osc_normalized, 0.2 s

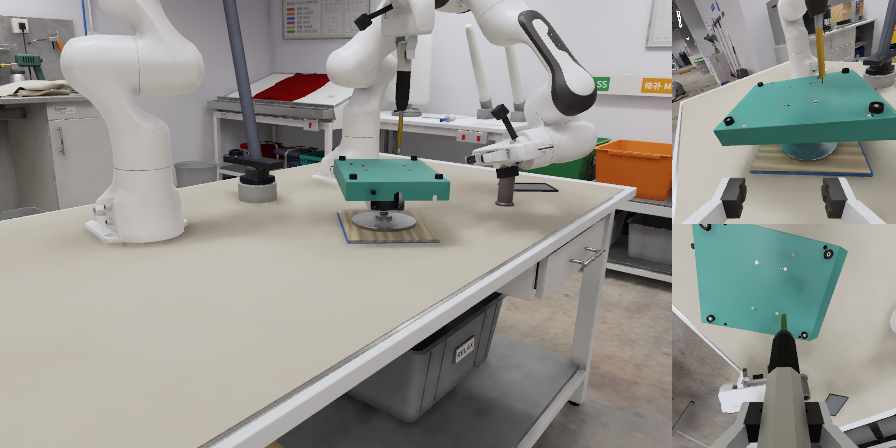R 388 78 368, 4 7 -100, -83 56 1, 28. L 533 170 150, -55 -82 -13, -80 57 -21, 55. Camera 1067 -963 345, -61 74 -28, 77 64 2

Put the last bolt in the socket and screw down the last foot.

[-0.280, -0.092, -0.005, 0.007, -0.005, -0.005, 1.00, 0.007, 0.010, 0.053, -0.122, -0.180, -0.020, -0.37]
